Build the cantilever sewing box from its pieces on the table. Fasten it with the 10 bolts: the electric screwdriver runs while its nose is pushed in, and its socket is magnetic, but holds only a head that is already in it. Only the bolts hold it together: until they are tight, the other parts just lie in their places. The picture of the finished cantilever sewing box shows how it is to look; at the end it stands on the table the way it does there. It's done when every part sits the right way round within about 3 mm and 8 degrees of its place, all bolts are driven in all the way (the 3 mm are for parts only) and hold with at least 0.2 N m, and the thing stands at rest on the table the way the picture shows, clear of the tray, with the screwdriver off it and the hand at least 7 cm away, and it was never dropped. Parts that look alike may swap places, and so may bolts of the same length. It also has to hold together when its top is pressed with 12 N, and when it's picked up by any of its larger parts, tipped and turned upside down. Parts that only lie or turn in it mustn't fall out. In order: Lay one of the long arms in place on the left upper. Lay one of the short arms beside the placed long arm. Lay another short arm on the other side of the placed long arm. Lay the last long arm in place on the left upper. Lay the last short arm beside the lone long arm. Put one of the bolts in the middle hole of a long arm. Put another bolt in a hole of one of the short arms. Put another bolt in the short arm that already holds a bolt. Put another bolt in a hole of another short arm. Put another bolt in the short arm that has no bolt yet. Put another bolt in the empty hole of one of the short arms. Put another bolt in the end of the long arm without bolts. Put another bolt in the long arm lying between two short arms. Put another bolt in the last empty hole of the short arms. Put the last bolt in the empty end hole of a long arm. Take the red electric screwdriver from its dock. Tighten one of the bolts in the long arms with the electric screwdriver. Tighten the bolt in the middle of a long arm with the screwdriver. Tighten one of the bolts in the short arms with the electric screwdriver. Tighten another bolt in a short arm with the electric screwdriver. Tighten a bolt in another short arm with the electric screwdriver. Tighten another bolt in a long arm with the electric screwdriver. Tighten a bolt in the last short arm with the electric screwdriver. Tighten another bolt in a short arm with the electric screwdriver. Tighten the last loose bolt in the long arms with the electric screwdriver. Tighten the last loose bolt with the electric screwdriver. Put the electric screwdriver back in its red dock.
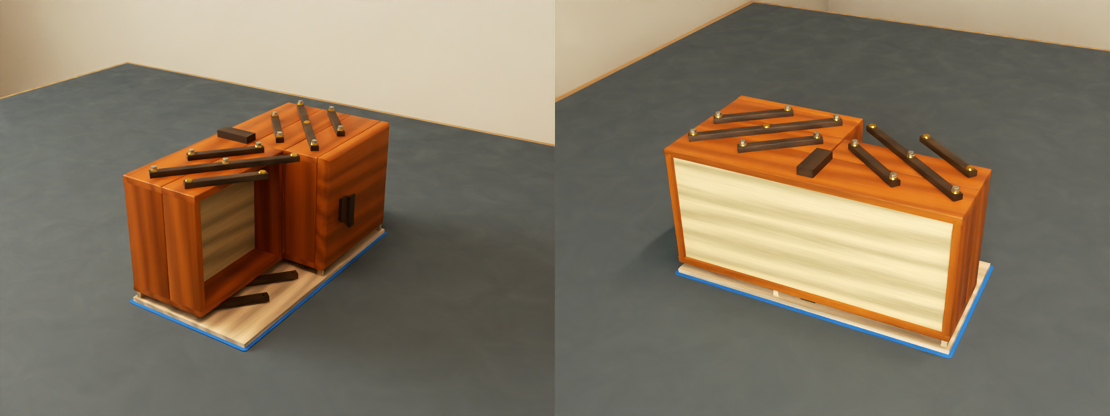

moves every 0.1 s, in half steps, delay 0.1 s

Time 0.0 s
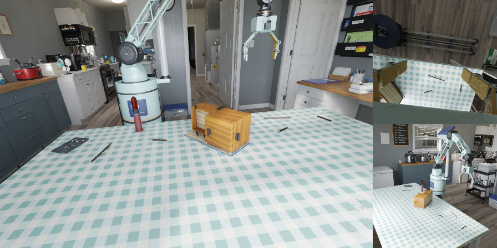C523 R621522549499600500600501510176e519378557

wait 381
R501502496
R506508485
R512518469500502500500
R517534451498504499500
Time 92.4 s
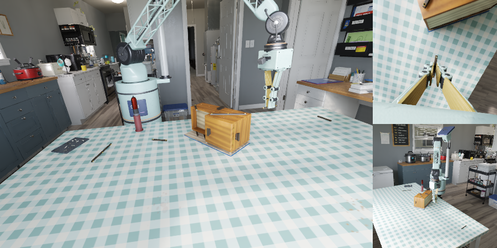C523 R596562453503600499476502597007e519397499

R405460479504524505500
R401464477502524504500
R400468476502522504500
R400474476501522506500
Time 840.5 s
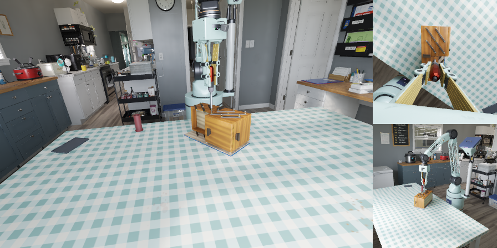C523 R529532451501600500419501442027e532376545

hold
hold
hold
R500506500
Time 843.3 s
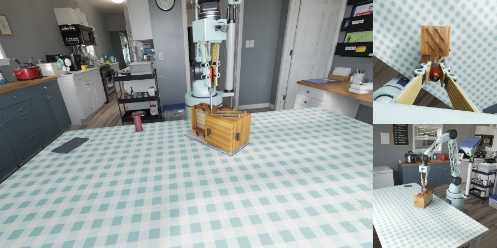C523 R529533451502600500419502442027e532376545

hold
R500506500
hold
hold
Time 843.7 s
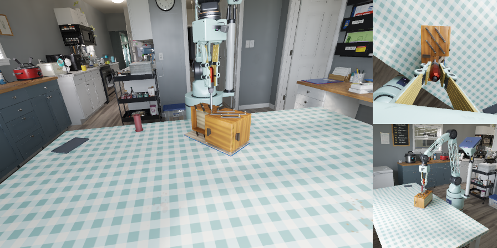C523 R529533451502600500419502442027e532376544

R500506500
hold
hold
R500506500
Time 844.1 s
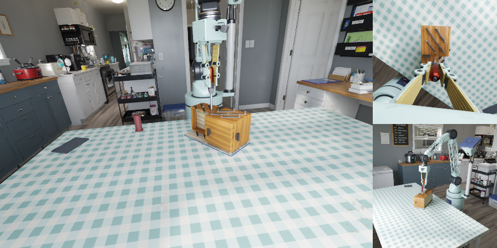C523 R529533451502600500419502442027e532376544

R500508500
hold
hold
hold
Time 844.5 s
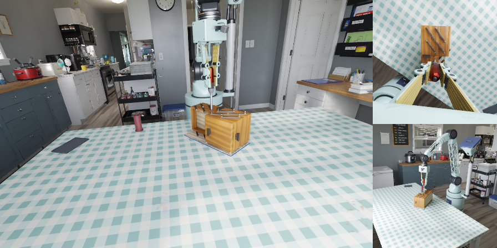C523 R529533451502600500419502442027e532376544

hold
hold
hold
hold
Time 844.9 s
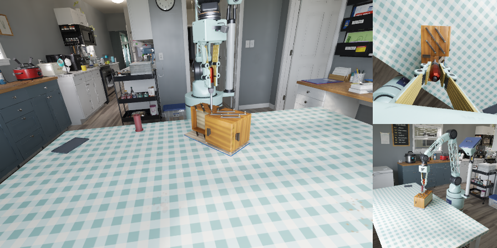C523 R529533451502600500419502442027e532376544

hold
hold
hold
hold
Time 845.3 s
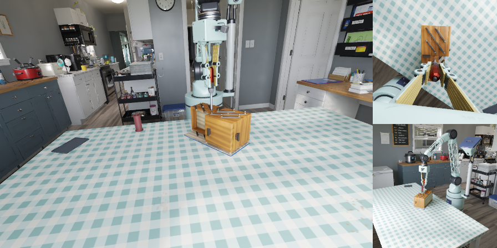C523 R529533451502600500419502442027e532376544

hold
hold
hold
hold
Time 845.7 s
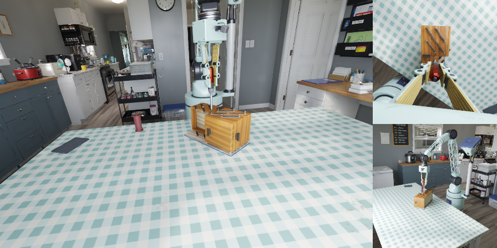C523 R529533451502600500419502442027e532376544

R500504500
R500500500
R500492500
R502488501
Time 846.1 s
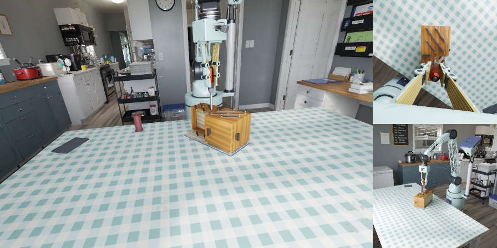C523 R529532451502600501419502442027e532376545

R505482496
R510476490
R519484479
R526496474
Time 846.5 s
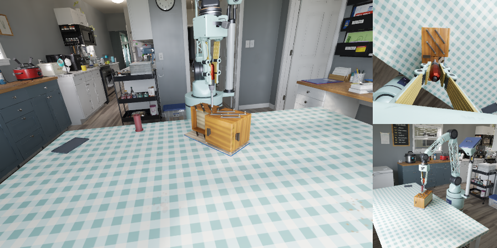C523 R531529450501600500419501442027e532376546

R519504479
R510506490
R504504498498500499500
R500500500
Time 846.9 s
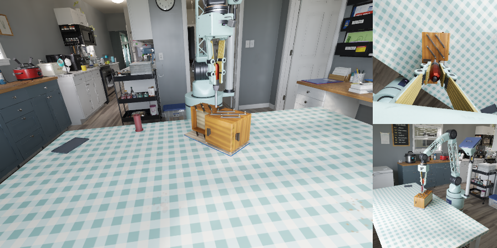C523 R534530446501600501419501442027e533376542

hold
hold
hold
hold
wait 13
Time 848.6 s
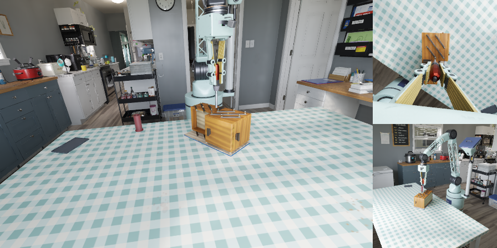C523 R534530446501600500419501442027e533376542

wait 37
R501498498
R505500493
R507500490
R507498490
R506498492
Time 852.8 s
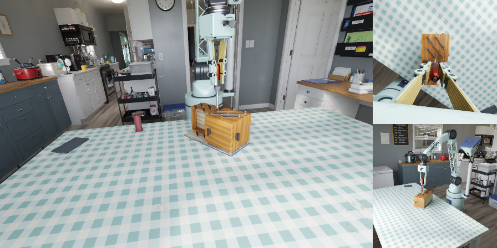C523 R535530444501600501419501442027e534377541

R503498495498500499500
hold
hold
hold
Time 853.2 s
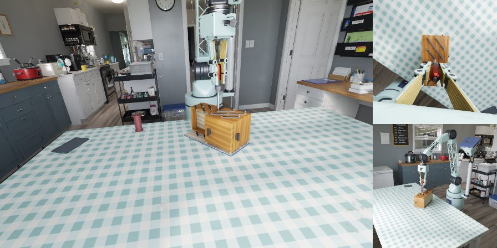C523 R536530444501600500419501442027e534377541

hold
hold
hold
hold
hold
hold
R500500503
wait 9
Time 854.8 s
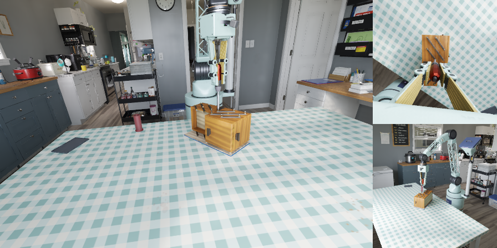C523 R536530444501600500419501442027e534377541

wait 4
R500502500
R500506500
R500506500
R500504500
R502504501
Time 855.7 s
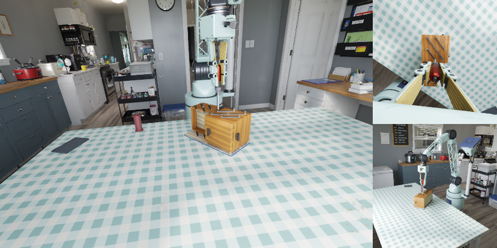C523 R536531444501600500419501442027e534377540

hold
R500506500
R500508500
hold
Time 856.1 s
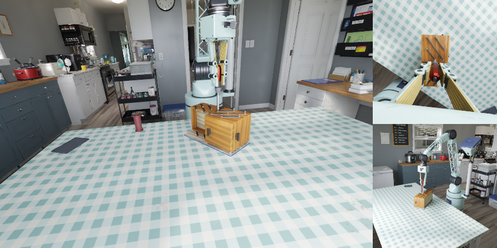C523 R536532444501600500419501442027e534377540

R500506500
R498508499
hold
R498508499
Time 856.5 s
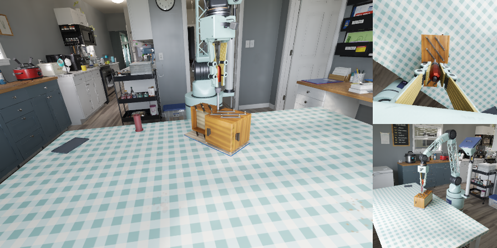C523 R536532444501600500419501442027e533377539

hold
hold
hold
hold
